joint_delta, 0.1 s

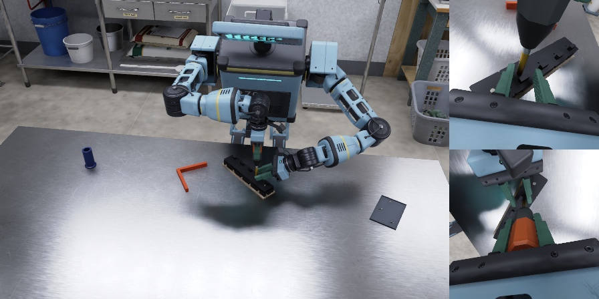R joints 119 11 -84 99 91 -95 -3, 443 20 167, -1 2 -100, 100 1 -1, 33. L joints 79 46 -73 111 100 -38 132, 435 30 53, 1 -87 -50, -100 -1 0, 33. Torso joints 372. Base. Camera 1673 74 1133, -78 -11 -61, -14 99 0

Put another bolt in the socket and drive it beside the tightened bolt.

R500496497501495500506467 B500500500
